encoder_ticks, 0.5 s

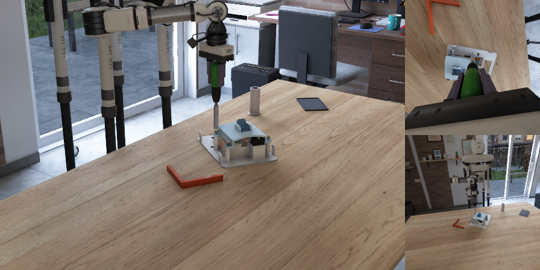R joints 84 92 -82 125 97 -95 141, 603 -142 245, 1 0 -100, -99 17 -1, 34. Torso joints 690. Base. Camera 1661 -1575 779, -57 73 -37, 79 61 0
3006,3099,1120,3475,3147,964,3655,34,690,0,0,2048

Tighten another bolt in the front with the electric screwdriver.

3009,3093,1104,3478,3137,979,3659,25,690,0,0,2048
